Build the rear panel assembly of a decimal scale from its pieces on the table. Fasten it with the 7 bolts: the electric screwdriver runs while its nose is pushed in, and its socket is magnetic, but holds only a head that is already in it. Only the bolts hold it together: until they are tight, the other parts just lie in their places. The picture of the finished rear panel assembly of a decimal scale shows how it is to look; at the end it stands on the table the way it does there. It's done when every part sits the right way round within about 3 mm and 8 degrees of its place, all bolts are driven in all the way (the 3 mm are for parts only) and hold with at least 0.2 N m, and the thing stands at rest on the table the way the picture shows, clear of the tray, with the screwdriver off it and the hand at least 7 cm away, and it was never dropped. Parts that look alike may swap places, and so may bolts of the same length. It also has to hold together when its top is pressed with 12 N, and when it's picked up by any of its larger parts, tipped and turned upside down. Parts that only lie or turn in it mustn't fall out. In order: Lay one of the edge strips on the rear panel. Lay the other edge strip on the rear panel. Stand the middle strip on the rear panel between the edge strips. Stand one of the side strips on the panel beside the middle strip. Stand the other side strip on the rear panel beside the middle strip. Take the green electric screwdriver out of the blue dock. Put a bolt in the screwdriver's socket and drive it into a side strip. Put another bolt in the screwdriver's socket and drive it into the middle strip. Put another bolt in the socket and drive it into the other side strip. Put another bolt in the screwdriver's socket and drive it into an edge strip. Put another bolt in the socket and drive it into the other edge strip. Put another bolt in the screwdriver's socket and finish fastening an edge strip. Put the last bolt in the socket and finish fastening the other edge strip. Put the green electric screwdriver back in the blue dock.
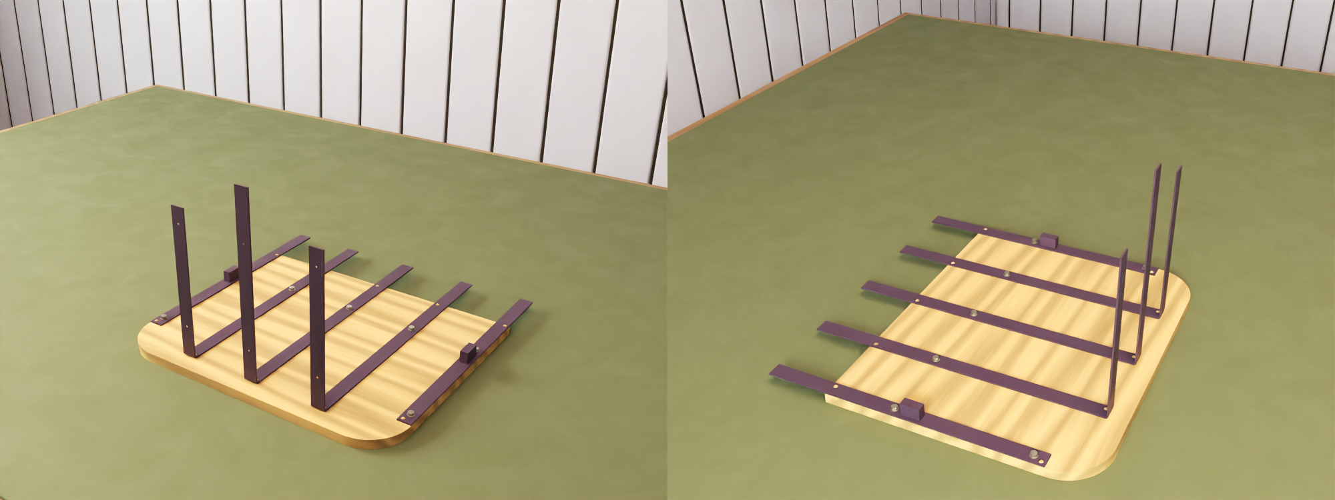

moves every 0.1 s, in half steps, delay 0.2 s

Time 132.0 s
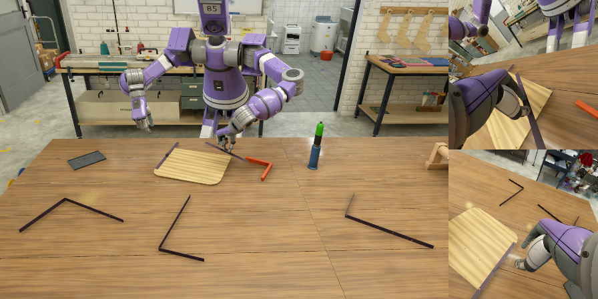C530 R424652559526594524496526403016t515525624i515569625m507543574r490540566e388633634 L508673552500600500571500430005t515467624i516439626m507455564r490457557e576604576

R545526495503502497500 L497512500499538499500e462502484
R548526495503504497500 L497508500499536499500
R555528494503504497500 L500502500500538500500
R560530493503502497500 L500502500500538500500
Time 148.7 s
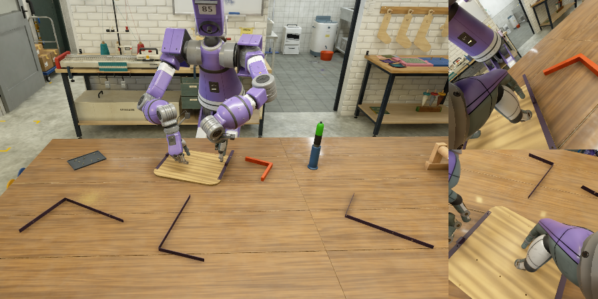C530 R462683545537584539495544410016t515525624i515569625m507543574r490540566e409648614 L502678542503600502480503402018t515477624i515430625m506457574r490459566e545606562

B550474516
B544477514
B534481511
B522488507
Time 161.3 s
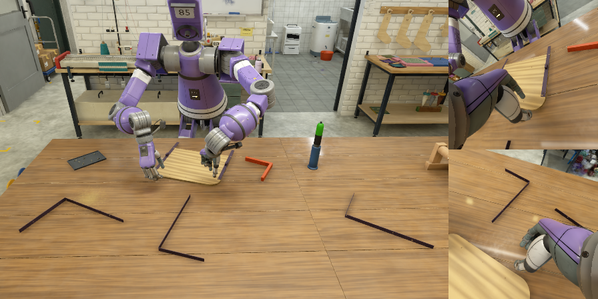C530 R440678514532589533491538408033t515523624i521570625m504571625r488571622e385647580 L495676512501600499541499409018t515477624i515430625m506457574r490459566e542605541

R476492490496504504500t500497500i500501500m500499500 L516492488497464500500
R476492490494504506500 L516490488497464503500
R475490488494506506500t499489503 L517488486497464503500
R473490487494506506500 L520486486499464501500e532488519
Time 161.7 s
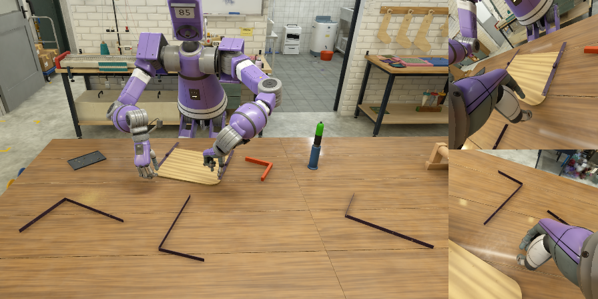C530 R435677511529591530487535407020t516532623i521565624m504568624r488570622e384645580 L498674510501600498564497423018t515477624i515430625m506457574r490459566e549605545

R469492485496506507500 L521484485500462503500
R465494484494504508500 L524480482499464504500
R459496481493504510500 L527478482499464504500
R450498474491506511500 L531470478500464503500
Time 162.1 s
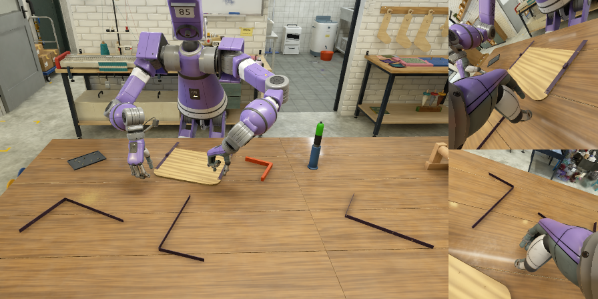C530 R429675508526593525482530407030t515525625i521569625m504569625r488570622e381644580 L502671507500600497583498444018t515477624i515430625m506457574r490459566e556603549

R438500468490508513500 L536464474501464504500
R431502463490508513500 L536460468501464504500e525480517
R429502461490506513500e480484497 L536458468501464501500
R424502459490506513500 L535458467501464501500
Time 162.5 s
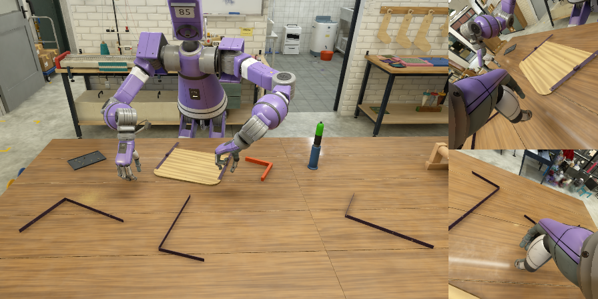C530 R417674502519597518475522406030t515525625i521569625m504569625r488570622e378641580 L509664502498600497595500468018t515477624i515430625m506457574r490459566e563601554

R422498456490508513500 L533458465501464501500
R423502458491508511500 L533464465501464499500
R420498455491508511500 L535460464501464499500
R420500455490508510500 L535460464501464499500
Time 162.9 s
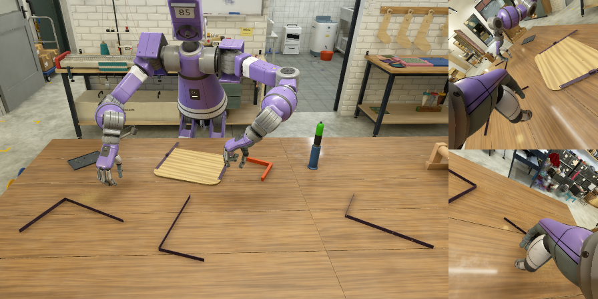C530 R401675493511599511469514406030t515525625i521569625m504570625r488570622e374638579 L516656495498600498600501494018t515477624i515430625m506457574r490459566e567597557

R420500455490508510500 L533462462501464499500
R424500459490508510500 L530464462501466499500
R436500465491508508500 L526470469501472499500
R450500471493506507500 L522476476501478499500
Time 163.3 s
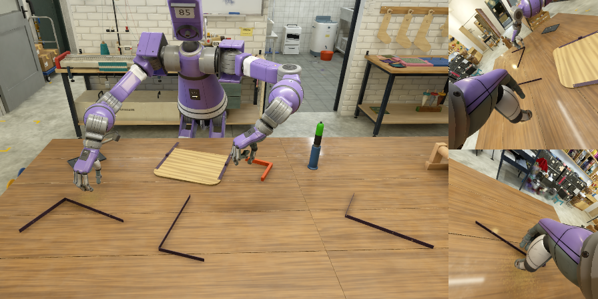C530 R383675483504600504463505407030t515525625i521569625m504570625r488570622e373634577 L523647487500600499598501521018t515477624i515430625m506457574r490459566e568593558

R465500478 L514482483501484499500
R480500488497502503500 L507490490
L503496497500496500500
L500500500
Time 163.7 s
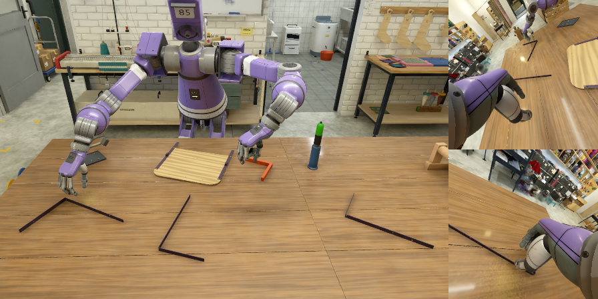C530 R373675477501600500460501409030t515525625i521569625m504570625r488570622e374631574 L527642483501600500593499536018t515477624i515430625m506457574r490459566e568591558

R500500500
hold
hold
hold
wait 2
